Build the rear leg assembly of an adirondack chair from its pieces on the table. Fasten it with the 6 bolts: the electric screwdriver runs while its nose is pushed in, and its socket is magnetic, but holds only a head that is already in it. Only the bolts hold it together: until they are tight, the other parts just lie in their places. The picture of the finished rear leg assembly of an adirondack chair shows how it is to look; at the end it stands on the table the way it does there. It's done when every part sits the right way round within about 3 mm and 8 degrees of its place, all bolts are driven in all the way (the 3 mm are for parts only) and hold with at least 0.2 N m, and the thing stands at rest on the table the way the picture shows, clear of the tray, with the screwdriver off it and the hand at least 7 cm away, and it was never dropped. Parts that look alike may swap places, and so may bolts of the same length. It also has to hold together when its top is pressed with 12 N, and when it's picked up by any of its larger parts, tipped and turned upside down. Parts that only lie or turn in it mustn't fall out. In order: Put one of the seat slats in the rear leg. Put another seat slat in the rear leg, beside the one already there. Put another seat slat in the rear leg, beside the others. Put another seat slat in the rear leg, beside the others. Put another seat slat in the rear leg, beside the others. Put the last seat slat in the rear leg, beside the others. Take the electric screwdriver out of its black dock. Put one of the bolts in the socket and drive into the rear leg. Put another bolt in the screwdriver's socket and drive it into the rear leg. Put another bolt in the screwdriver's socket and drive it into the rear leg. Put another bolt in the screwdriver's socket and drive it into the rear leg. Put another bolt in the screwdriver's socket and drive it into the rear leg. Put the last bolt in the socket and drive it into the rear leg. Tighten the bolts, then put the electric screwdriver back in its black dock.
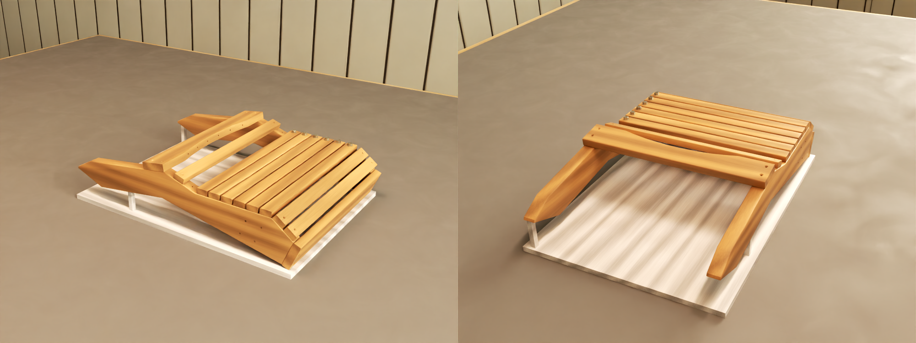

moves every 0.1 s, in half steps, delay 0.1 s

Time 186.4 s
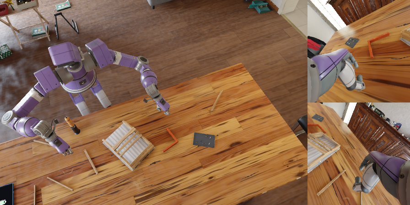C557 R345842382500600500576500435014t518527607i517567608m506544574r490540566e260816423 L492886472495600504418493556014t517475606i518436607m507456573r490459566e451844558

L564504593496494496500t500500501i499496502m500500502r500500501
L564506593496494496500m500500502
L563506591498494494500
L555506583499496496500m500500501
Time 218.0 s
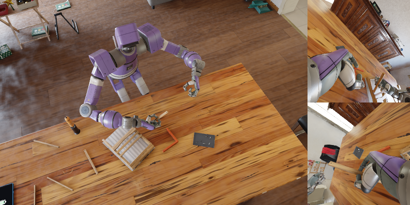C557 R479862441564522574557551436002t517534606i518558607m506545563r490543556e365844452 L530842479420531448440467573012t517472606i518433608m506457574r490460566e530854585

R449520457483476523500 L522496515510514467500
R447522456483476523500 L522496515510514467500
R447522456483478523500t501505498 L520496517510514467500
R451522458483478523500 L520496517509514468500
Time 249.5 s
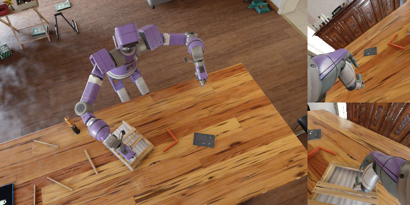C557 R437882393516591538558523422012t518528606i517566608m506543574r490540566e363830446 L553842499500600500466500594012t517472606i518433608m506457574r490460566e544826589

R467498500494534511500
R467498500494534511500
R469496501492534512500
R469498501491534511500
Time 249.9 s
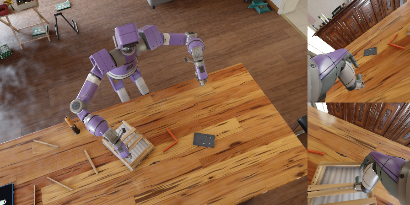C557 R431881393517594530535522409012t518528606i517566608m506543574r490540566e356827449 L553842499500600500466500594012t517472606i518433608m506457574r490460566e544826589

R469498501494536511500
R467498500494536511500
R470498500494534511500
R469498501492534512500
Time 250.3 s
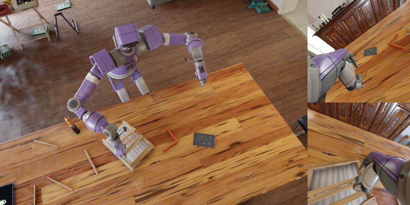C557 R425881393516597521510519402012t518528606i517566608m506543574r490540566e352825450 L553842499500600500466500594012t517472606i518433608m506457574r490460566e544826589

R469498501492534512500
R467498500492534512500
R470500500494534511500
R470500500494534511500
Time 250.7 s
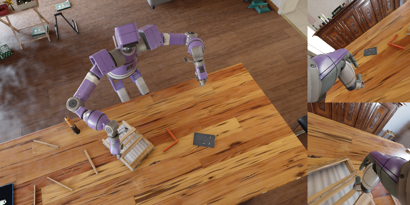C557 R418880392512599511485513402012t518528606i517566608m506543574r490540566e351825451 L553842499500600500466500594012t517472606i518433608m506457574r490460566e544826589

R472498501494534511500
R470498500492534512500e510500494
R470498500492534512500
R473498500494532511500
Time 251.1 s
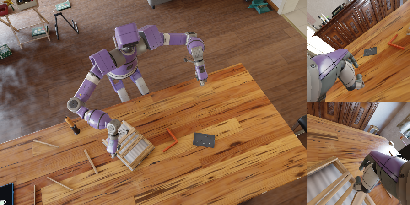C557 R412880392507600504460506408012t518528606i517566608m506543574r490540566e352826451 L553842499500600500466500594012t517472606i518433608m506457574r490460566e544826589

R479500500495526510500
R484500501498518507500
hold
hold
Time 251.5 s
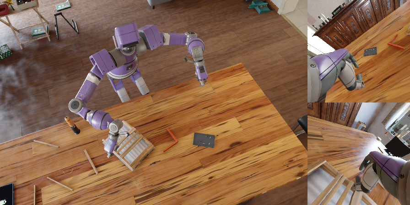C557 R407880392501600500444500417012t518528606i517566608m506543574r490540566e354827450 L553842499500600500466500594012t517472606i518433608m506457574r490460566e544826589

R500500500499500501500
hold
R500500500500500500500
hold
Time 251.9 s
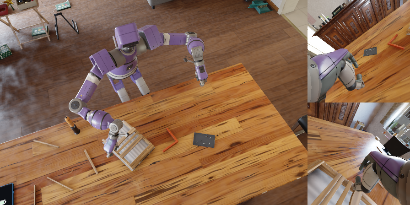C557 R406880392500600499443500418012t518528606i517566608m506543574r490540566e354827450 L553842499500600500466500594012t517472606i518433608m506457574r490460566e544826589

hold
B500498499
B500494498
B500490496
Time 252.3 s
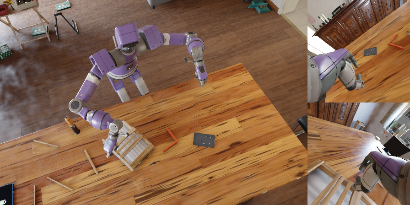C557 R406880392500600499442500418012t518528606i517566608m506543574r490540566e354827450 L553842498500600500466500594012t517472606i518433608m506457574r490460566e544826589

R499502499 B500487495
B500483494
B499480493
B499477491
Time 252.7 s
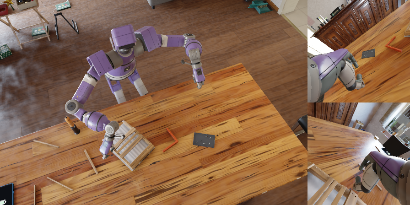C557 R399880389500600499441500419012t518528606i517566608m506543574r490540566e349827448 L547842493500600500467500594012t517472606i518433608m506457574r490460566e540826585

B499474490
B500472489
B499469488
B499467487
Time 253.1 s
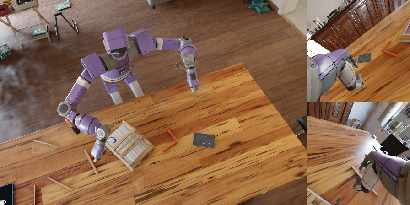C557 R385880384500600499439500421012t518528606i517566608m506543574r490540566e337827444 L536842484500600500470500595012t517472606i518433608m506457574r490460566e532826576

B499465486
B499463486
B499461485
B499460485
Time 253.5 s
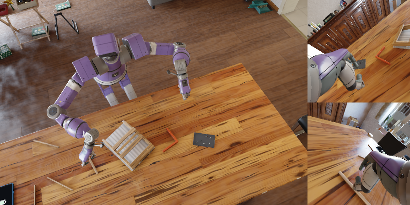C557 R363880376500600499436500424012t518528606i517566608m506543574r490540566e316827439 L519842470500600500474500597012t517472606i518433608m506457574r490460566e518826561

B499459484
B499459484
B499459484
B499459484
